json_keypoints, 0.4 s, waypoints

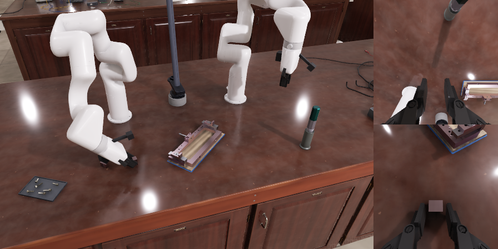R 446 -323 32, -9 64 -76, 99 15 0, 37. L 390 395 270, 0 0 -100, 65 -76 0, 30. Camera 1365 -339 839, -78 23 -58, 28 96 0
{"right": {"points": [457.5, -400.1, 123.2, 418.2, -327.7, 31.5, 474.2, -319.2, 31.6]}, "left": {"points": [390.1, 394.1, 389.6, 406.5, 375.4, 269.5, 373.7, 413.7, 269.6]}}

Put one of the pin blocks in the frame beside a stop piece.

{"right": {"points": [457.4, -400.4, 122.0, 418.5, -328.2, 29.9, 474.0, -319.7, 30.3]}, "left": {"points": [390.2, 394.2, 389.6, 406.6, 375.5, 269.5, 373.8, 413.7, 269.7]}}
